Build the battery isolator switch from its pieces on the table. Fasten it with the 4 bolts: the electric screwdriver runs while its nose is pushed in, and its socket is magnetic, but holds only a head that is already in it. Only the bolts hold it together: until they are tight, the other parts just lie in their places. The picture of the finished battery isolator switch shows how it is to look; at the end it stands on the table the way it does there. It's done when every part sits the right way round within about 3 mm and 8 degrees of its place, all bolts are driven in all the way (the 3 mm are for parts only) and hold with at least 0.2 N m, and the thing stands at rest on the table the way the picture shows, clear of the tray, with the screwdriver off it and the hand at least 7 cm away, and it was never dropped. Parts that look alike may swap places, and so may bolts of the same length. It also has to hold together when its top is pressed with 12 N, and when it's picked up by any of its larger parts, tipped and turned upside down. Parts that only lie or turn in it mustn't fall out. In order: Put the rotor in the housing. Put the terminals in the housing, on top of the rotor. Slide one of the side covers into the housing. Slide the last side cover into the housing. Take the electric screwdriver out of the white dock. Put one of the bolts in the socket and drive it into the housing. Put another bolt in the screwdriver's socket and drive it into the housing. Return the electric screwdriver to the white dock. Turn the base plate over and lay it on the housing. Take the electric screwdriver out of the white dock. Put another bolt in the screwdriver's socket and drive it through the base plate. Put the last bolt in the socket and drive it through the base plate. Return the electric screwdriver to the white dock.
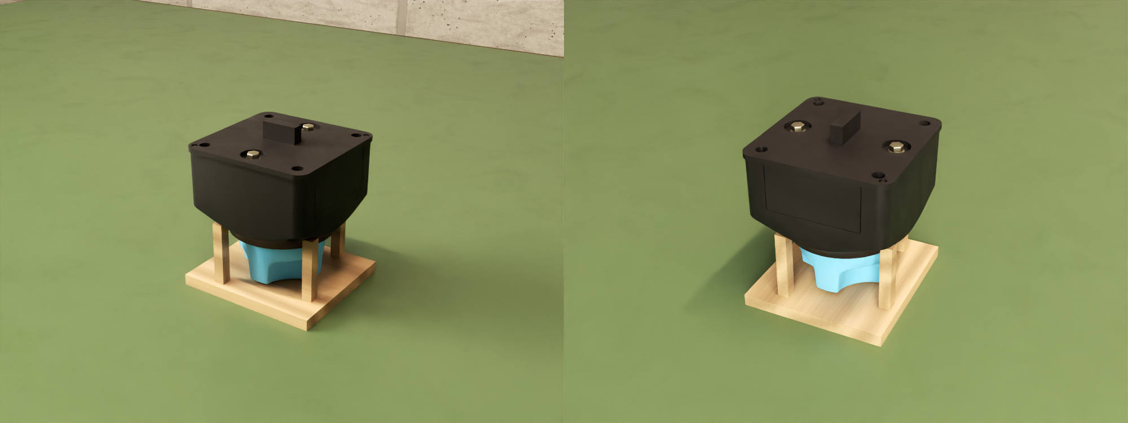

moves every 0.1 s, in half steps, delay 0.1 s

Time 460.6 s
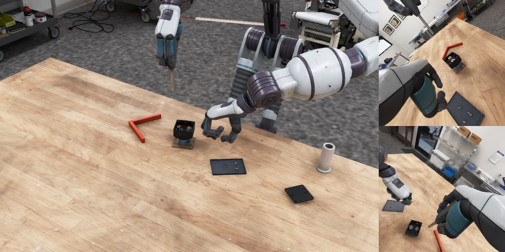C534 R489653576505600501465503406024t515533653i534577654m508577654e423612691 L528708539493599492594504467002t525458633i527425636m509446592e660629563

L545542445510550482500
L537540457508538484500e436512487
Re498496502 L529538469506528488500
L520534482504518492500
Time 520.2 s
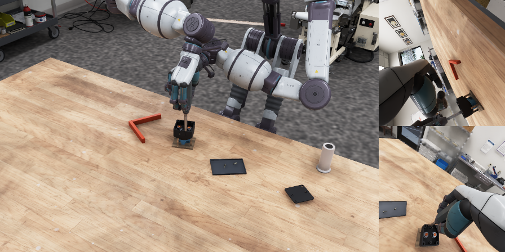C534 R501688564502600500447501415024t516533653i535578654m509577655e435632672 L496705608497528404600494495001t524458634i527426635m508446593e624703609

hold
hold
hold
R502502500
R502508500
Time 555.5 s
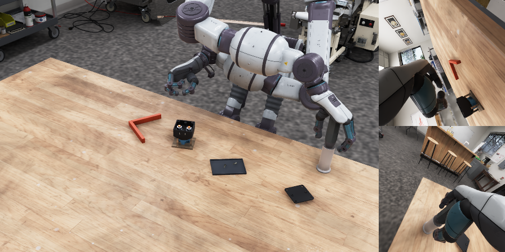C534 R619703537500600500569500427066t521515653i534601654m509601654e507638620 L496704608497528404600494495001t524458634i527426635m508446593e624703609

R502464500
R502448500
R500434500
R500428502
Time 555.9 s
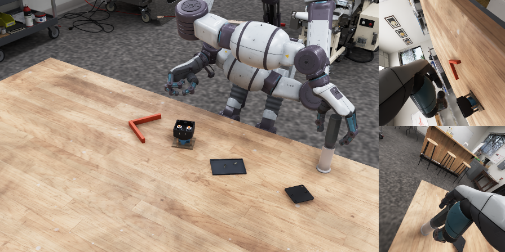C534 R619694537501600500569500427066t521515653i534601654m509601654e506635619 L496704608496528404600494495001t524458634i527426635m508446593e624703609

R500422500
R500420500e494454492
R500426502
R500440500
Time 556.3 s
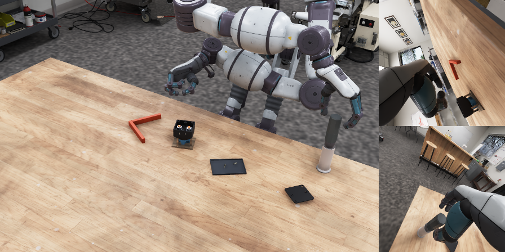C534 R619680537501600500569500427066t521515653i534601654m509601654e504628618 L496704608496528404600494495001t524458634i527426635m508446593e624703609

R500462500
R500476498
hold
R500496500
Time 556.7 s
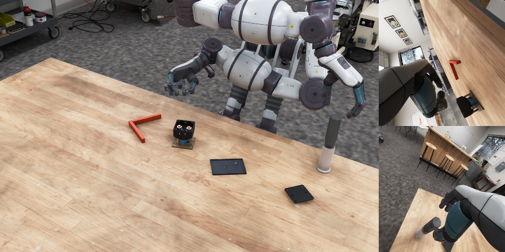C534 R619671537500600500569500427066t521515653i534601654m509601654e504623617 L497705608497528404600494495001t524458634i527426635m508446593e624703609

hold
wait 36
Rt500497501i499504501m500501501
Rt500489502i498511502m499508502
Rt500481501i497520501m498518501
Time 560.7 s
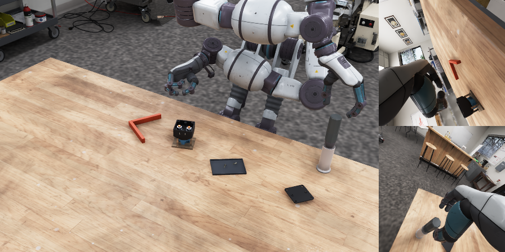C534 R619671537500600500569500427067t521514653i534602655m509602654e504622617 L496704608497528404600494495001t524458634i527426635m508446593e624703609

Rt500479499i497520499m497524500
Rt500482497i498517497m498521498
hold
hold
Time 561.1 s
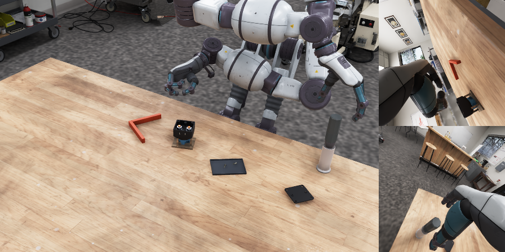C534 R619671537500600500569500427114t521491653i531625655m506625655e504622617 L496704608497528404600494495001t524458634i527426635m508446593e624703609

Rm499501500
hold
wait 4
R498504496500502500500t500508501i500493501m500496500
R492510490500504500500t500511501i500489501m500493500
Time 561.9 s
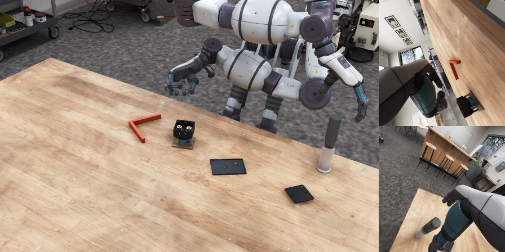C534 R619671537500600500569500427119t521486652i530629653m505630654e504622617 L496704608497528404600494495001t524458634i527426635m508446593e624703609

R482520482500506500500t500513501i500487501m500490500
R469534473500510500500t500512500i500489500m500489500
R457548463500514500500t500506500i500495500m500489500e488516506
R445562453498518500500t500505500i500495500m500495500
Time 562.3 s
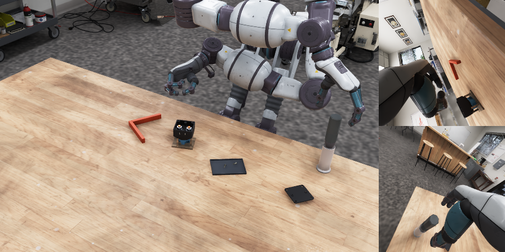C534 R616674533501600501565500424097t522501653i530615655m506620654e504624617 L497704608496528404600494495001t524458634i527426635m508446593e624703609

R439566447498520500500m500495500
R441566447500520500500t500505500i500498500m500500501
R443562447500520500500t500508500i500496500m500498500
R441566445498520502500t499500500i500499500m500498500e504522506
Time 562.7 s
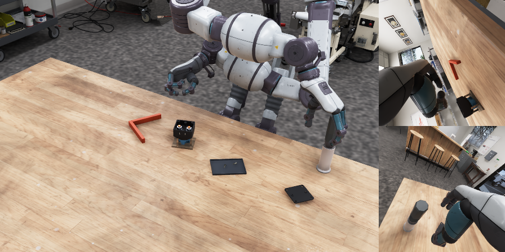C534 R604687523501600501554500416086t522506653i530611655m506613654e502630619 L496704608497528404600494495001t524458634i527426635m508446593e624703609

R441568443498520502500t500498500m500497500
R443564445498520500500t500496500
R445566451498518500500i500501500
R449564455498518502500
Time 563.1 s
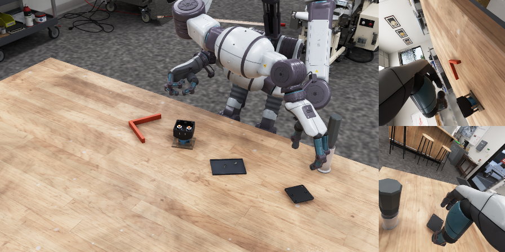C534 R592701512501600501542501409083t521507653i530609655m506611655e504636620 L496704608497528404600494495001t524458634i527426635m508446593e624703609

R459562465498514502500e518522502
R473554475498510500500
R486542484
R496526492498502500500
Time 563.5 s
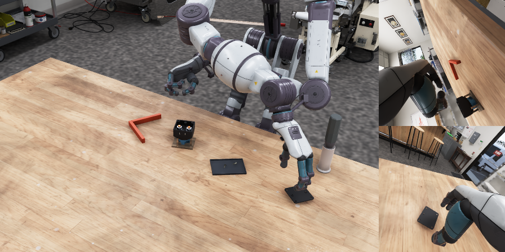C534 R583714504500600501533501405084t521506653i530610655m506610655e508641621 L497705608497528404600494495001t524458634i527426635m508446593e624703609

R498516498
R500506500
hold
hold
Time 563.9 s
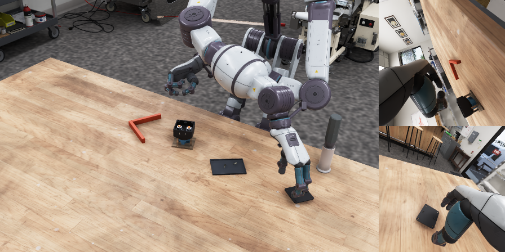C534 R582718503500600500532500405084t521506653i530610655m506610655e509643621 L496704608497528404600494495001t524458634i527426635m508446593e624703609

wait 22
R502502500
R508506500
R514512500
R524520497
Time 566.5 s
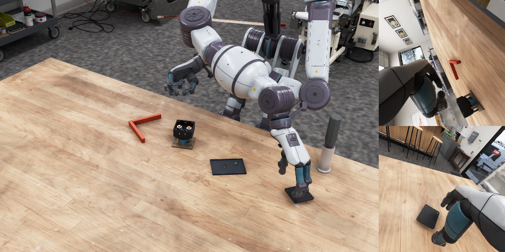C534 R583718503500600500532500405084t521506653i530610655m506610655e510643621 L496704608497528404600494495001t524458634i527426635m508446593e624703609

R530528497
R534530499
R530528499
R520526500
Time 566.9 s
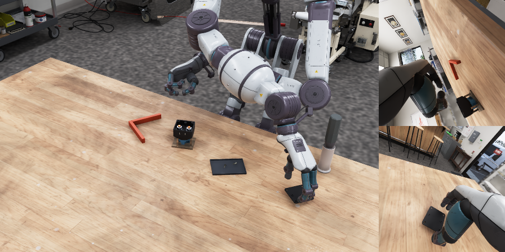C534 R588722503500600500532500405084t521506653i530610655m506610655e517646620 L496704608497528404600494495001t524458634i527426635m508446593e624703609

R510524500e518504500
R502520498
R500514498
R502512500
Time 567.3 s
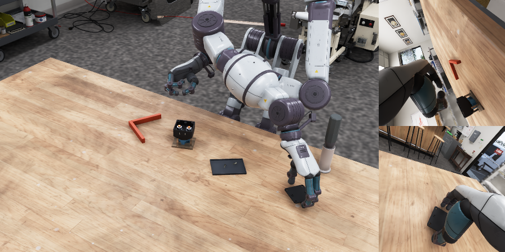C534 R591728503500600500532500405084t521506653i530610655m506610655e521647620 L496704608497528404600494495001t524458634i527426635m508446593e624703609

R500506500
R500504500500502500500
hold
hold
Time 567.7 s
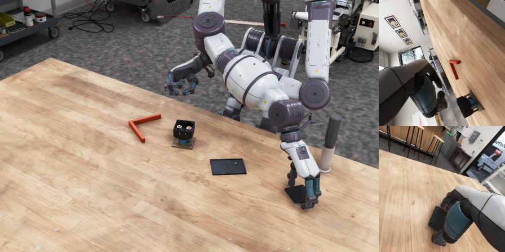C534 R591729502500600499531499405084t521506653i530610655m505610654e522648621 L496704608497528404600494495001t524458634i527426635m508446593e624703609

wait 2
Rm501501500
Rt500503500i500497500m500497500
R500502502t500504500m500499500
Rt500507500i500496500m500498500
Rt500506500i500497500m500497500
Rt500506500i500497500
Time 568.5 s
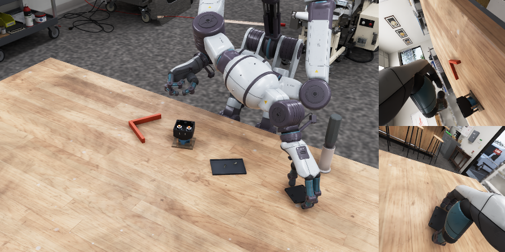C534 R592729503500600500531499405078t521510653i530606655m506609654e521648621 L496704608497528404600494495001t524458634i527426635m508446593e624703609

Rt500505500i500497500m500496500
Rt500505500i500497500m500496500
Ri500497500m500496500
Rt500505500i500497500m500496500
Ri500497500
Rt500505500m500497500
Ri500497500
Rt500505500m500498500
Ri500497500m500498500
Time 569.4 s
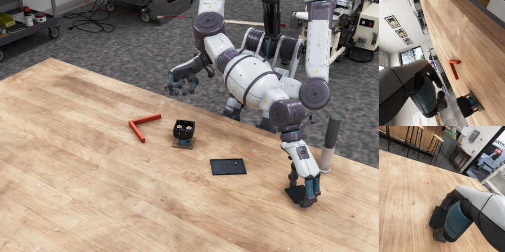C534 R592729503500600500531500405067t521515653i530601655m506602654e521648621 L496704608497528404600494495001t524458634i527426635m508446593e624703609

Rt501506500
hold
Ri500497500
Rm500498500
R500498498
R500494498
R500484498
R500474500i500496500
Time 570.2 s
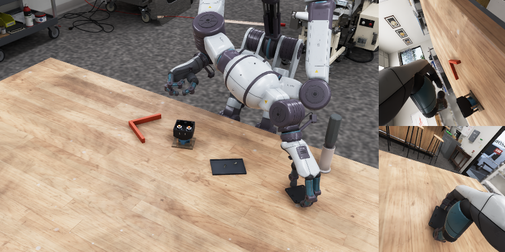C534 R592729503500600500531500405066t522516653i530601655m506602654e521648621 L496704608497528404600494495001t524458634i527426635m508446593e624703609

R502470500
R500476500t500505500
R500484500
R500488500
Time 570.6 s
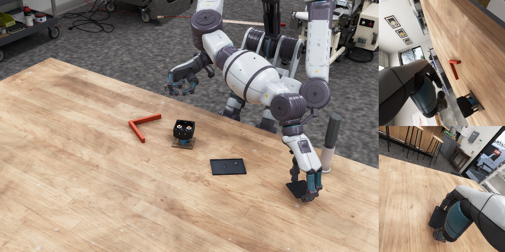C534 R592723503500600500531500405066t522515653i530601655m506602654e519646620 L496704608496528404600494495001t524458634i527426635m508446593e624703609

hold
R498498500
hold
hold
hold
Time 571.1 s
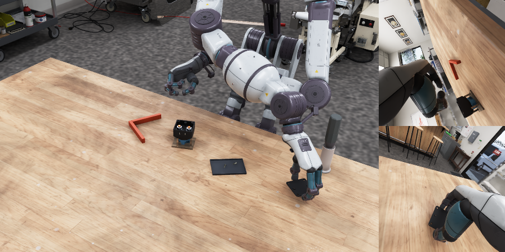C534 R592722503500600500531500405066t522515654i530601655m506602654e519645620 L496704608496528404600494495001t524458634i527426635m508446593e624703609

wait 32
Rt499506500
hold
hold
R500492500 Lt500503500i499497500
R500482500t501505499
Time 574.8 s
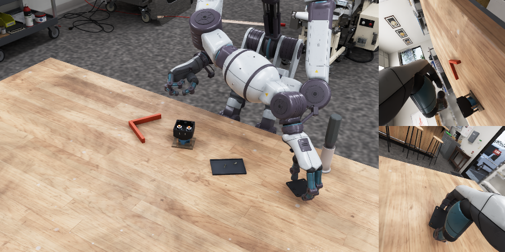C534 R592722503500600500531500405066t521516654i530601655m506602654e519645620 L496704608497528404600494495001t524458634i527426635m508446593e624703609

R498462500
R498444502e478468492 Li500499500
R498428502 L500494498500502498500
R496422506502500498500 L502488496500504498500
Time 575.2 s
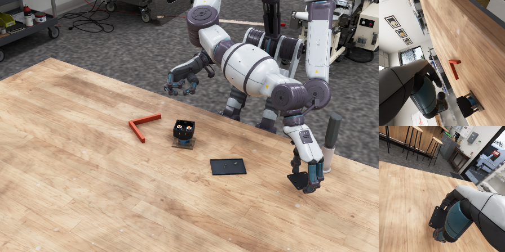C534 R591713503500600499531499405066t521515653i530601655m506602654e516641619 L496704608496528404600494494006t524460633i526423636m508446593e624703609

R480428510506502490500 L504478488498510494500
R460436513512502482500e440482509 L508468480496518490500e521466450
R438450519517504470500 L515458464492530484500
R423460526521506462500e411494526 L523452447490540478500
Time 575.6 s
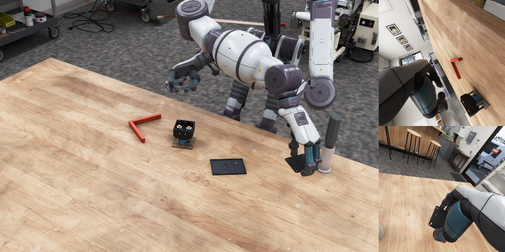C534 R587698505509600504530501405066t521515653i530601655m506602654e507636619 L497699605489526404598488485006t524461634i526423636m508446593e626699603

R415472530523508457500 L531448437487550472500
R417474530523506457500 L535442433485554470500
R417484536525506455500 L537444433487554468500
R415480536525508455500 L535444433487552470500
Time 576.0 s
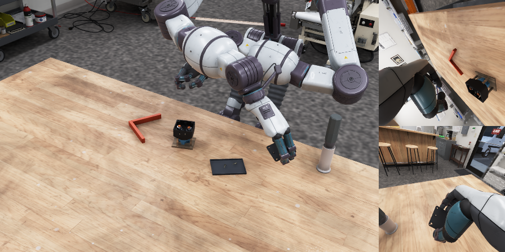C534 R573692511533593516527507404066t521515653i530601655m506602654e489638626 L501690595464522409586470459006t524461634i526423636m508446593e642677582

R415480536525508455500 L533446435489550472500e585344434
R421480534523506457500 L529450439489550472500e577368458
R427484534523506461500 L527450441489548472500e563390475
R431484531521506464500 L523452443489544474500e550404483
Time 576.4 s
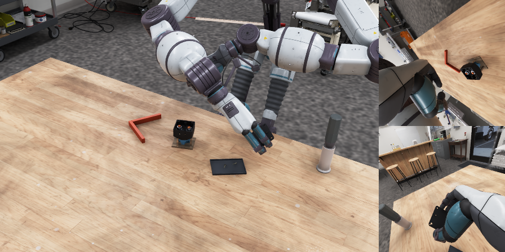C534 R557687519560575527525514404066t521515653i530601655m506602654e477647636 L507679583439524425559450437006t524461634i526423636m508446593e659647569

R433488533521506464500 L521456444491542476500e538414487
R433488533521504464500 L519456444491542476500e528412487
R429486532521504464500 L521454444491542476500
R429480532521506462500 L523448441489544474500
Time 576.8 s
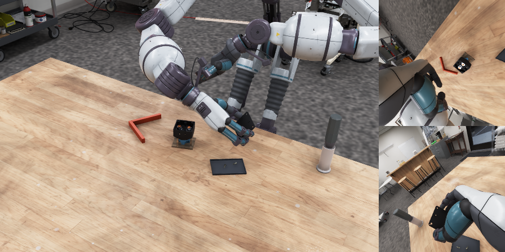C534 R543682527579551534526523406066t521515653i530601655m506602654e471654644 L512669571422531447524436427006t524461634i526423636m508446593e668629566

R429484534521506460500 L525446437487548472500
R427484536521506460500 L523444436487550472500
R423484538523506457500i499497500e477532541 L513452446489544474500
R419484540525508455500 L501466458492536478500
